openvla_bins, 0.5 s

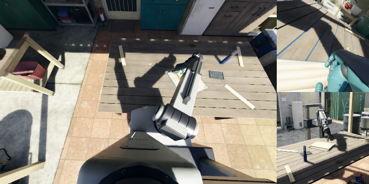R 405 -188 959, 14 47 87, -98 -8 20, 25, tips 17 17 106, 16 78 105, 6 36 87, -9 31 78, -18 32 70. Base. Camera 884, 0 -36 -93

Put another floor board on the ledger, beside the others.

81 99 136 134 153 194 69 128 128 128 128 128 128 128 128 128 128 128 128 128 128 128 128 128 128
